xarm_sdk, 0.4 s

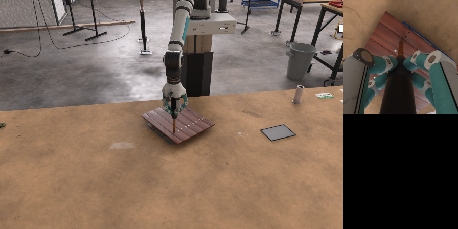R 696 -243 173, -1 2 -100, -97 -23 0, 27, tips 0 -22 144, 20 -6 144, 11 17 144, -13 17 144, -22 -6 144. Base. Camera 1743 -397 864, -82 11 -56, 14 99 0
arm.set_servo_cartesian([696.3, -242.5, 173.4, 179.8, 1.0, -76.8])
arm.set_gripper_position(144)
arm.move_thumb(0.0, -21.7, 144.3)
arm.move_index(19.5, -6.4, 144.4)
arm.move_middle(11.1, 17.2, 144.3)
arm.move_ring(-13.3, 17.4, 144.4)
arm.move_little(-22.0, -6.3, 144.4)
base.move(0.0, 0.0, 0.0)

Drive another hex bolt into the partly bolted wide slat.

arm.set_servo_cartesian([693.6, -240.8, 164.7, 179.5, 1.2, -76.8])
arm.set_gripper_position(65)
arm.move_thumb(-3.0, -3.5, 134.2)
arm.move_index(-0.4, 0.5, 131.6)
arm.move_middle(-6.1, -1.9, 127.7)
arm.move_ring(1.8, -10.6, 123.4)
arm.move_little(6.6, 7.2, 123.9)
base.move(0.0, -0.1, 0.0)
